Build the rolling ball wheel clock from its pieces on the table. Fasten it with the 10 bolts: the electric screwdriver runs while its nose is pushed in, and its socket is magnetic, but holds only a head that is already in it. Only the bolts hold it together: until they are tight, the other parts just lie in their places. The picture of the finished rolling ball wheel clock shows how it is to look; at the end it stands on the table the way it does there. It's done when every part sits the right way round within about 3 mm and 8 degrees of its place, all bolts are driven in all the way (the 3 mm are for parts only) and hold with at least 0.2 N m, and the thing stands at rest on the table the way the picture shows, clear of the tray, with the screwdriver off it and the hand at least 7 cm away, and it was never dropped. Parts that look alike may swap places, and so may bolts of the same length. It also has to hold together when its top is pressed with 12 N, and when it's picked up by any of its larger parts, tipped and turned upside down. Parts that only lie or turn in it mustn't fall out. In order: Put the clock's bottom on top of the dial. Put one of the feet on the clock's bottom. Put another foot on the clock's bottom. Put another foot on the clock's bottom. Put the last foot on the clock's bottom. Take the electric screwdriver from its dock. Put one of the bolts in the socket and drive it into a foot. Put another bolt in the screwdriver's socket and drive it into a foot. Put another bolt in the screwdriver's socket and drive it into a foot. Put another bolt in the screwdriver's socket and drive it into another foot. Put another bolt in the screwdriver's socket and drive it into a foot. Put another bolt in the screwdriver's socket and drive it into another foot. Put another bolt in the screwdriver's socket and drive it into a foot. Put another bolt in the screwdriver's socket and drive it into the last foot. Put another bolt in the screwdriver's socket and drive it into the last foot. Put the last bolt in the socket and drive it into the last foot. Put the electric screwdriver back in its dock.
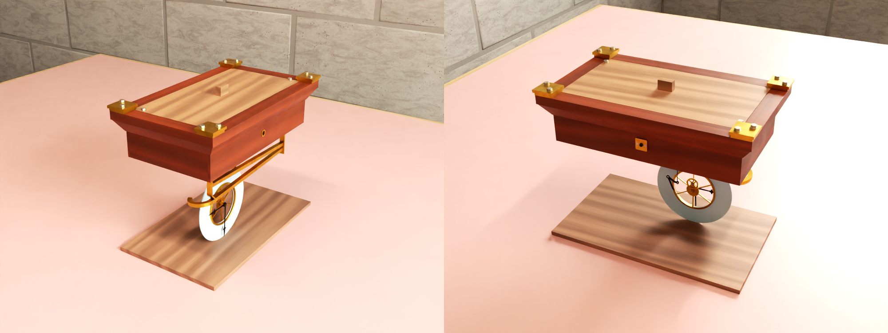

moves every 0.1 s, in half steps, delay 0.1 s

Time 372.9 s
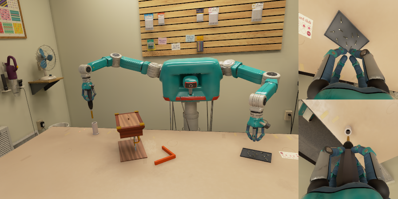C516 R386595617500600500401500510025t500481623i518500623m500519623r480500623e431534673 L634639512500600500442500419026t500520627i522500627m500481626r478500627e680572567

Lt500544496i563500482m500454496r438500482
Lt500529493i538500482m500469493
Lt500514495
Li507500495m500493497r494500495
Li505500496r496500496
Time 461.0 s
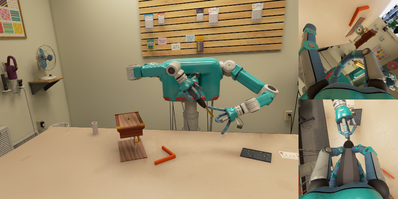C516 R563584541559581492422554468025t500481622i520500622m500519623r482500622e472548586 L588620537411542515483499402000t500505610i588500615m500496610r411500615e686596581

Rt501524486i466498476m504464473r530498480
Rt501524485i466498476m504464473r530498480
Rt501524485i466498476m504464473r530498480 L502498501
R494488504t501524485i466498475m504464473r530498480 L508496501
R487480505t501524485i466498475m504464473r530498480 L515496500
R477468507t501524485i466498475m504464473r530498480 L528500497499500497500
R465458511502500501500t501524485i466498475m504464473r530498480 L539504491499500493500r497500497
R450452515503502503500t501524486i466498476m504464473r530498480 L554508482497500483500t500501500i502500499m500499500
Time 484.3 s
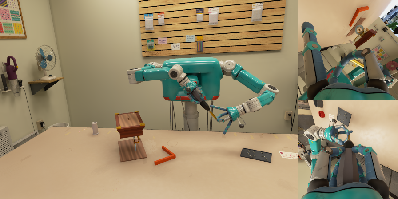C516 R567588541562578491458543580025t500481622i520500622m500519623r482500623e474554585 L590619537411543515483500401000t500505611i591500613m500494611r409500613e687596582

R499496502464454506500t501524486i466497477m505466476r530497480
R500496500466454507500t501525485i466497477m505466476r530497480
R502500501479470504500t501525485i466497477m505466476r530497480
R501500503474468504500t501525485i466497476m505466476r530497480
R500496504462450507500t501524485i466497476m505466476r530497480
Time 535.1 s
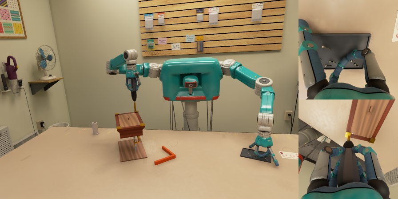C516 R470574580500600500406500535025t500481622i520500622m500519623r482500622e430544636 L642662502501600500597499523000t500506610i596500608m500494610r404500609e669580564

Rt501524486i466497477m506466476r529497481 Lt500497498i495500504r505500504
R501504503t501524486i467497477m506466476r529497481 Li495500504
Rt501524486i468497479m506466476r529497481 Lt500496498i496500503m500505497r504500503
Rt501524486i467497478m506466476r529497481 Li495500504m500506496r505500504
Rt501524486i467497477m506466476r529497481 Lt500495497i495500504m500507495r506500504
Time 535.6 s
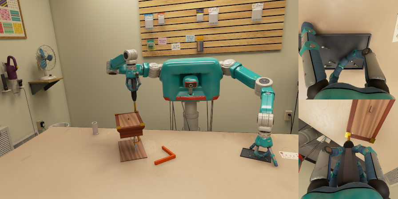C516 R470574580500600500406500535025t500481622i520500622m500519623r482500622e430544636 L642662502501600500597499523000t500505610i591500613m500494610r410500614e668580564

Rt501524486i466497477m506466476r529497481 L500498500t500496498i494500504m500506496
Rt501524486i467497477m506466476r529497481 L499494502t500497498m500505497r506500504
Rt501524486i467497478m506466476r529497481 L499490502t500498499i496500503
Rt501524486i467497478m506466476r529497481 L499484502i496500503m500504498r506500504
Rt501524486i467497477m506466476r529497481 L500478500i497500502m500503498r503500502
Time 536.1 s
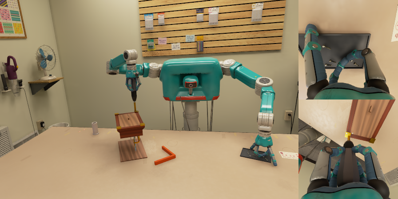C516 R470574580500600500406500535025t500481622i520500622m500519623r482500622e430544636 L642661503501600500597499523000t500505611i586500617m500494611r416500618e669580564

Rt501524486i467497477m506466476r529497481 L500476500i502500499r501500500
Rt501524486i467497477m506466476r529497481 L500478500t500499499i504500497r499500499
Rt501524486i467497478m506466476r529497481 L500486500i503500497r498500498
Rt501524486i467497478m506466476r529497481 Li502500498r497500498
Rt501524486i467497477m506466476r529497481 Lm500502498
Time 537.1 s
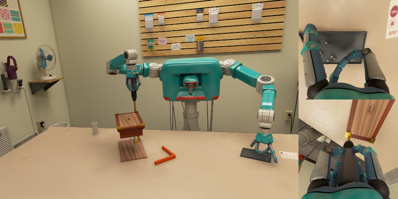C516 R470574580500600500406500535025t500481622i520500622m500519623r482500622e430544636 L642657502501600500597499523000t500505610i587500615m500494610r413500616e671577563

Rt501524486i467497477m506466476r529497481
Rt501524486i467497477m506466476r529497481
Rt501524486i467497477m506466476r529497481 Li501500499r499500500
Rt501524486i467497477m506466476r529497481
Rt501524486i467497478m506466476r529497481
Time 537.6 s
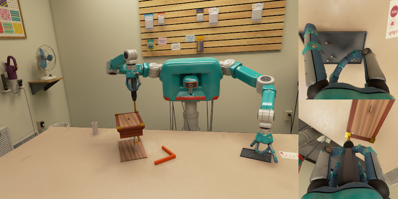C516 R470574580500600500406500535025t500481622i520500622m500519623r482500622e430544636 L642657502501600500597499523000t500505610i588500615m500494610r412500615e671577563

Rt501524486i467497478m506466476r529497481 Li499500500
Rt501524486i467497477m506466476r529497481 Li499500500r499500499
Rt501524486i467497477m506466476r529497481
Rt501524486i467497477m506466476r529497481
R499502502t501524486i467497478m506466476r529497481 L499490502r501500500
R499494502t501524486i467497478m506466476r529497481e501492503 L499482502
R500484500t501524486i467497477m506466476r529497481e504482502 L496474505498506504500
R502472501t501524486i466497477m506466476r529497481e504476500 L491466511499514508500
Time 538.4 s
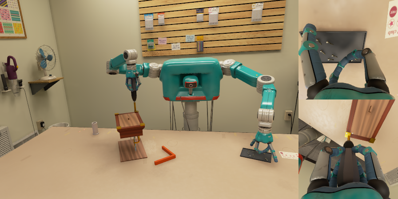C516 R470573580500600500406500535025t500481622i520500622m500519623r482500622e431542636 L642655503500600500597500522000t500505610i588500615m500494610r413500615e673576564

R507458499t501525485i466497476m506466476r529497481e506472496 L481460518499524513500
R514454498499502497500t501525485i466497477m506466476r529497481 L472458525499536522500
R529462489499506493500t501524485i466497477m506466476r529497481 L462462531499546528500
R547472477499512488500t501524486i466497477m506466476r529497481 L455464533495552531500
R568484471498516484500t501524486i466497477m506466476r529497481 L452468534494552533500
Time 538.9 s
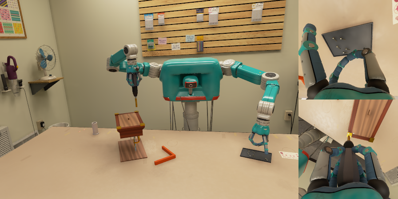C516 R475565577504600500408504538025t500481622i520500622m500519623r482500622e433538630 L633645508482598501598518490000t500505610i588500615m500494610r413500615e681573568

R583492467498518479500t501525485i466497476m506466476r529497481e520502450 L450470535492554534500
R589498461500520476500t501525485i466497476m506466476r529497481 L450470535487552534500
R589498456500520476500t501524485i466497476m506466476r529497481 L450466535484552537500
R590498455500520476500t501524486i466497477m506466476r529497481 L450466535479550537500
R590498455500520476500t501524486i466497477m506466476r529497481 L452468534478548536500
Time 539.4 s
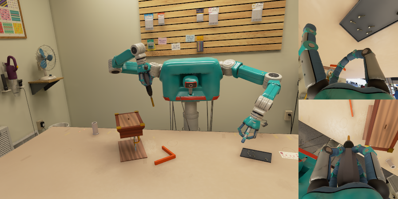C516 R498565566524597497419522554025t500481622i520500622m500519623r482500622e441540615 L618637518453588506570541442000t500505610i588500615m500494610r413500615e687576572

R590496459502520475500t501525485i466497477m506466476r529497481 L454470534475546537500
R589492461502520475500t501525485i466497476m506466476r529497481 L453468536472544538500
R589488463504520476500t501525485i466497476m506466476r529497481 L453468536469542536500
R589488463504520476500t501524485i466497476m506466476r529497481 L452468535466540537500
R589490461505518474500t501524485i466497477m506466476r529497481 L450468535465538539500
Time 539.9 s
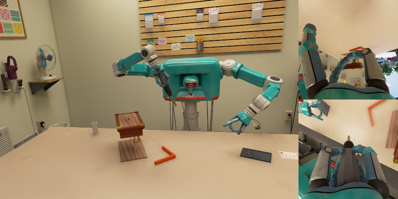C516 R524564554545589494438536569025t500481622i520500622m500519623r482500622e451544601 L604629527429569510524537410000t500505610i588500615m500494610r413500615e689584577

R590490459507516475500t501525485i466497477m506466476r529497481 L450468535463534538500m500502499
R588498464505514478500t501525485i466497477m506466476r529497481 L455470533464530537500
R580510472503512484500t501525485i466497476m506466476r529497481 L460474531468526534500
R567526482503510488500t501524485i466497476m506466476r529497481 L470480524473520525500
R557540490t501524486i466497477m506466476r529497481 L479484517482512516500
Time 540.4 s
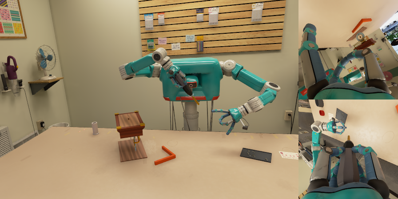C516 R548566544561579492455542579025t500481622i520500622m500519623r482500622e464549591 L591621535413547514487507401000t500505610i588500615m500494610r413500615e687594581

R546548494499502497500t501525485i466497477m506466476r529497481 L487490510491506509500
R541544496t501525485i466497477m506466476r528497481 L496494505
R531534499t501525485i466497477m506466476r528497481
R521522498t501525485i466497476m506466476r528497481
R511510500t501524485i466497476m506466476r529497481
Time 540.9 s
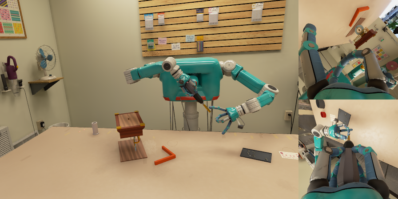C516 R560578542562578491457543580025t500481622i520500622m500519623r482500622e470555587 L589620536411542515483500401000t500505610i588500615m500494610r413500615e686596581

Rt501524485i466497476m506466476r529497481
Rt501525485i466497477m506466476r528497481
Rt501525485i466497477m506466476r528497481
Rt501525485i466497477m506466476r528497481
Rt501525485i466497476m506466476r528497481
Rt501525485i466497476m506466476r528497481
Rt501524485i466497476m506466476r528497481
Rt501524485i466497477m506466476r528497481
Rt501525485i466497477m506466476r528497481
Rt501525485i466497477m506466476r528497481
Rt501525485i466497476m506466476r528497481
Rt501525485i466497476m506466476r528497481
Rt501524485i466497476m506466476r528497481
Rt501524485i466497477m506466476r528497481
R504502500t501525485i466497477m506466476r528497481
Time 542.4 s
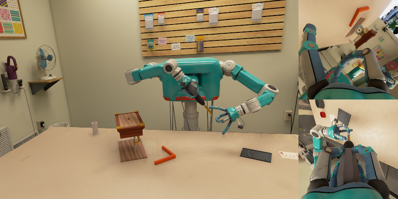C516 R561579542562578491458543580025t500481622i520500622m500519623r482500622e470555587 L589620536411542515483500401000t500505610i588500615m500494610r413500615e686596581

R512510499t501525485i466497476m506466476r528497481
R517518497t501525485i466497476m506466476r528497481
R517520497t501524485i466497476m506466476r528497481
R516516498t501524485i466497477m506466476r528497481
R511512500t501525485i466497477m506466476r528497481
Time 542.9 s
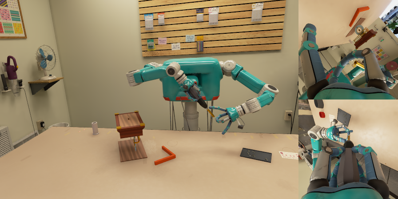C516 R565585541562578491457543580025t500481622i520500622m500519623r482500622e473558586 L589620536411542515483500401000t500505610i588500615m500494610r413500615e686596581

R508506501t501525485i466497476m506466476r528497481
R507504503t501525485i466497476m506466476r528497481
R505502504t501524485i466497476m506466476r528497481e500498500
R502500505t501524485i466497477m506466476r528497481
R499498502t501525485i466497477m506466476r528497481
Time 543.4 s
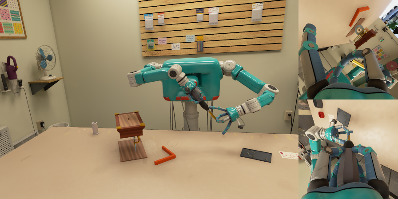C516 R566587541562578491458543580025t500481622i520500622m500519623r482500622e474558585 L589620536411542515483500401000t500505611i588500615m500494611r413500615e686596581

R500498500t501525485i466497477m506466476r528497481
Rt501525485i466497476m506466476r528497481
R502496505t501524485i466497476m506466476r528497481 Lm500503498
R500498504t501524485i466497476m506466476r528497481
R499498502t501524485i467497477m506466476r528497481 Lt500499500
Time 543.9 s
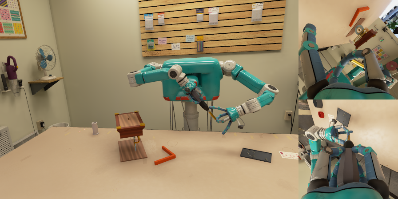C516 R566588541562578491458543580025t500481622i520500622m500519623r482500622e474558585 L589620536411542515483500401000t500505611i588500615m500494611r413500615e686596581

Rt501525485i466497477m506466476r528497481
R501496503t501525485i466497476m506466476r528497481
R501498503t501524485i466497476m506466476r528497481
R504500502498498499500t501524485i466497477m506466476r528497481
R502498501484478502500t501524485i466497477m506466476r528497481
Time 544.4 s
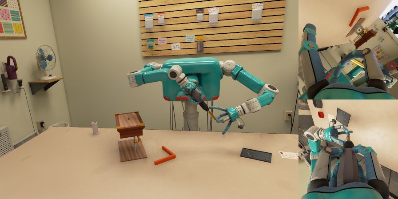C516 R566588541562578491457543579025t500481622i520500622m500519623r482500622e474559585 L589620536411542515483500401000t500505611i588500615m500494611r413500615e686596581

R499494502464452506500t501525485i466497477m506466476r528497481 Lt500499499
R501494503466454507500t501525485i466497477m506466476r528497481
R502498501479472504500t501524485i466497477m506466476r528497481
R502498501474466504500t501524486i466497477m506466476r528497481
R500496500461450505500t501524485i466497476m506466476r528497481
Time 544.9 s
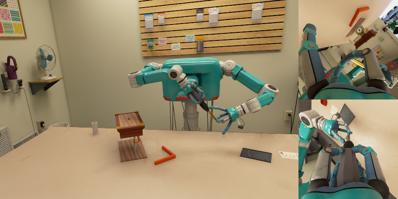C516 R566589540561579492431558544025t500481622i520500622m500519623r482500622e475560585 L589620536411542515483500401000t500505611i588500615m500494611r413500615e686596581

R502494501465456504500t501525485i466497476m506466476r528497481 Lm500502498
R503496503479472504500t501525484i466497476m506466476r528497481
R503496503474466504500t501525485i466497476m506466476r528497481
R501494503462450507500t501524485i466497476m506466476r528497481
R501496503464454506500t501525485i466497476m506466476r528497481 Lm500502499
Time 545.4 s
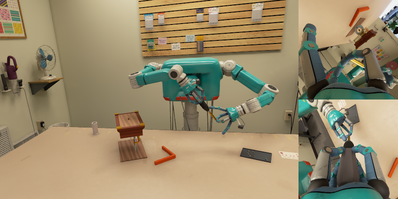C516 R566588540560579493420560494025t500481622i520500622m500519623r482500622e476561585 L589620536411542515483500401000t500505611i588500615m500494610r413500615e686596581

R501500503479472502500t501525485i466497476m506466476r528497481
R501502503487482501500t501525485i466497476m506466476r528497481
R501498503486482502500t501524485i466497476m506466476r528497481 L499496502
R500494504488486501500t501524485i466497476m506466476r529497481
R498490504t501524485i466497476m506466476r529497481
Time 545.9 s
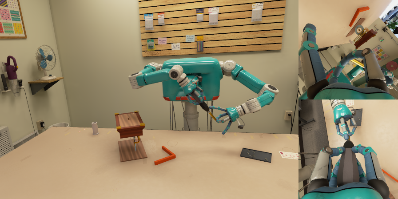C516 R567589540560580493423555468025t500481622i520500622m500519623r482500622e476561585 L589620536411542515483500401000t500505611i588500615m500494611r413500615e686596581

R494488504t501525485i466497476m506466476r529497481
R490486502t501525485i466497476m506466476r529497481
R489482504t501525485i466497476m506466476r529497481
R489480504t501525485i466497476m506466476r529497481 L501498503
R491480505t501524485i465497475m506466476r529497481 Lt500499499
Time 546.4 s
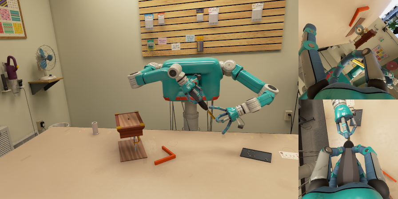C516 R564586541560580492423555468025t500481622i519500622m500519623r482500622e474560585 L589619536411542515483500401000t500505611i588500615m500495610r413500615e686595581

R492482503t501524485i466497476m506466476r529497481
R495486502t501525485i466497476m506466476r529497481 L501498503
Rt501525485i466497476m506466476r529497481
Rt501525485i466497476m506466476r529497481
Rt501524485i466497476m506466476r529497481
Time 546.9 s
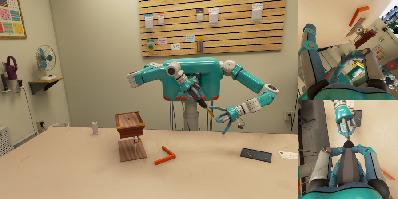C516 R563584541560580493423555468025t500481622i519500622m500519623r482500622e474559585 L589620537411542515483500401000t500505610i588500615m500495610r413500615e686596581

Rt501524485i466497476m506466476r529497481
Rt501525485i466497476m506466476r529497481
Rt501525485i466497476m506466476r529497481
Rt501525485i466497476m506466476r529497481
Rt501524485i466497476m506466476r529497481
Rt501524485i466497476m506466476r529497481
Rt501525485i466497476m506466476r529497481
Rt501525485i466497476m506466476r529497481
Rt501525485i466497476m506466476r529497481
Rt501524485i466497476m506466476r529497481
Rt501524485i466497476m506466476r529497481
Rt501525485i466497476m506466476r529497481
Rt501525485i466497476m506466476r529497481
Rt501525485i466497476m506466476r529497481
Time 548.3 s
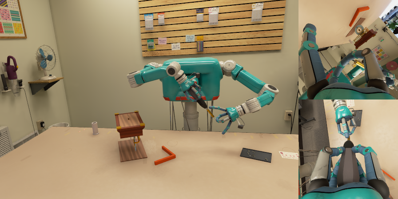C516 R563584541560580493423555468025t500481622i519500622m500519623r482500622e474559585 L589620537411542515483500401000t500505610i588500615m500495610r413500615e686596581

Rt501524485i466497476m506466476r529497481
Rt501524485i466497476m506466476r529497481
Rt501525485i466497476m506466476r529497481
Rt501525485i466497476m506466476r529497481
Rt501525485i466497476m506466476r529497481
Rt501524485i466497476m506466476r529497481
Rt501524485i466497476m506466476r529497481
Rt501525485i466497476m506466476r529497481
Rt501525485i466497476m506466476r529497481
R498494504t501525485i466497476m506466476r529497481
R491486505t501524485i466497476m506466476r529497481 L506498501
R484476506t501524485i466497476m506466476r529497481 L514498498498502499500
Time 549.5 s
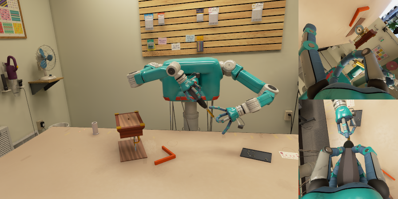C516 R563584541560580493423555468025t500481622i519500622m500519623r482500622e473559586 L589620537411542515483500401000t500505610i588500615m500495610r413500615e687596581

R476462509t501525485i466497476m506466476r529497481 L527500494497502497500
R465452511500500500500t501525485i466497476m506466476r529497481 L538502493497500492500i501500500r499500500
R448452514503502503500t501525485i466497476m506466476r529497481 L548510484494500480500t500502500i502500499m500499500r497500498
R435456519504506506500t501524485i466497476m506466476r529497481 L554518476490504467500t500505501i506500496m500495501r495500496
R426464520508508508500t501524485i466497476m506466476r529497481 L556526463485506454500t500507501i507500495m500493501r493500494
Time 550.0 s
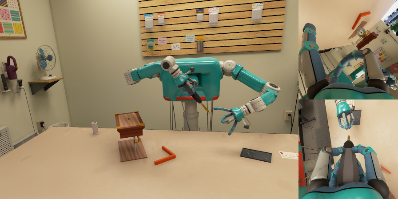C516 R552574543559581493422554470025t500481622i519500622m500519623r482500622e465553590 L599622533416553514482498402000t500506610i589500614m500494610r411500614e690589581

R419472519509510510500t501524485i466497476m506466476r529497481 L557534455482506446500t500506501i506500495
R415478519508512512500t501525485i466497476m506466476r529497481 L557536451482508442500
R409480523510512513500t501525485i466497476m506466476r529497481 L558538449482508437500i501500499r498500499
R408478525510512513500t501525485i466497476m506466476r529497481 L553540449482508437500
R408474525510512513500t501524485i466497476m506466476r529497481 L550544450484508438500i502500498m500499500
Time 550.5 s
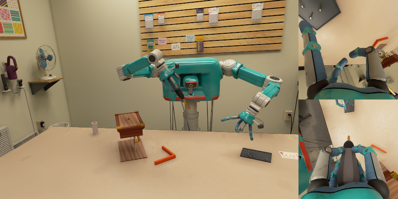C516 R528568548549587494414547483025t500481622i519500622m500519623r482500622e452547599 L616634520457590508473495404011t500512611i593500611m500488611r404500608e684578570

R411474524510512513500t501524485i466497476m506466476r529497481 L550544456487508446500i503500497
R413478523509512515500t501525485i466497476m506466476r529497481 L544542465489508456500
R412482522507514514500t501525485i466497476m506466476r529497481 L534540478492506468500i502500498
R410486521507514514500t501525485i466497476m506466476r529497481 L520536489495504481500
R407488522507514514500t501524485i466497476m506466476r529497481 L512528499498502490500
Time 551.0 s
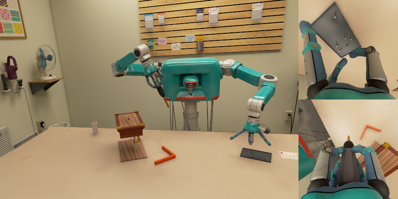C516 R503564554536593495407536497025t500481622i519500622m500519623r482500622e443542611 L629647509497600500466499406012t500512611i593500611m500487611r404500609e674577565

R409490523507514514500t501524485i466497476m506466476r529497481e474482545 L504518502i502500498
R412492527507514514500t501525485i466497476m506466476r529497481
R410494530505514513500t501525485i466497476m506466476r529497481 Li502500498
R407494531505514513500t501525485i466497476m506466476r529497481 Li502500498
R411494528504514515500t501524486i466497476m506466476r529497481
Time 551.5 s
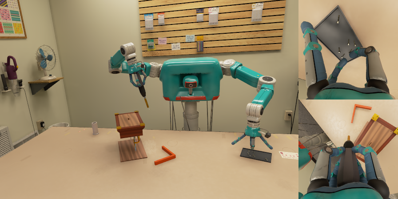C516 R477563560523597497404524512025t500481622i519500622m500519623r482500622e436539624 L630650509500600500465500406012t500512611i592500612m500487611r404500609e673578565

R414494526504514515500t501524485i466497475m506466475r529497480 L501498503i502500498
R414498526504514515500t501525485i466497476m506466476r529497481
R413498525504514515500t501525485i466497476m506466476r529497481
R415498524504514515500t501525485i466497476m506466476r529497481
R420498524503514512500t501524486i466497476m506466476r529497481 Li504500497
